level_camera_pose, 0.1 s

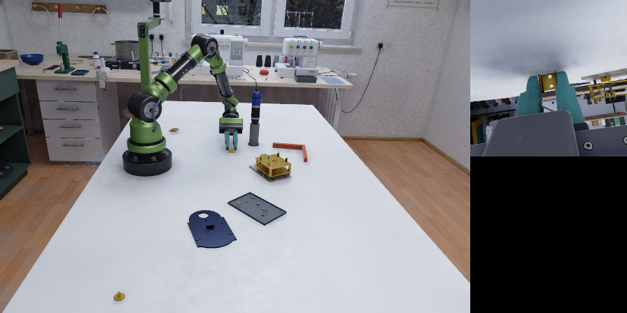R 9 551 1339, 5 60 -80, 100 0 6, 20. Camera 571, 2 41 91, 100 -4 0
R502638585505560420600500506020

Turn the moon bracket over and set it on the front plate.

R502638585505560420600500506017
